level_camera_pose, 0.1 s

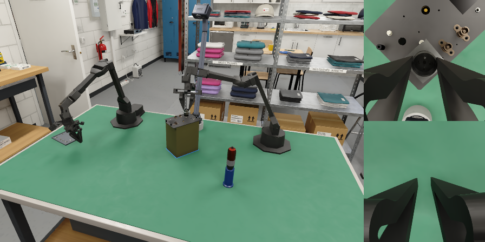R -555 688 1114, 30 94 -16, 17 -22 -96, 14. L 26 521 1175, -6 93 -36, -97 3 24, 25. Camera 1507, 0 45 89, 100 0 0
R361672528530594484517478404014 L507630544494593464403503524025

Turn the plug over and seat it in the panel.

R352674534520597489526484405014 L507630544494593464403503524015
